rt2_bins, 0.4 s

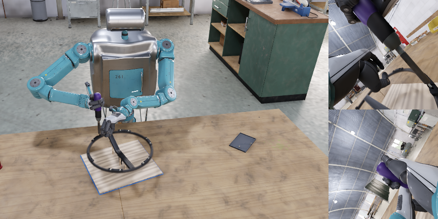R 562 -153 310, 47 79 40, 85 -53 5, 0, tips 67 95 78, 21 31 76, 5 28 63. L 630 -183 150, 48 -43 -76, -61 46 -64, 3, tips 17 -34 107, 18 -61 108, 6 -44 74. Base. Camera 1918 -287 1093, -82 24 -52, 26 97 5

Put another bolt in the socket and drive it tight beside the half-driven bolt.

0 128 127 125 128 128 128 255 128 128 128 128 128 128 128 128 128 128 128 128 128 128 128 246 128 128 128 128 128 128 128 128 128 128 128 128
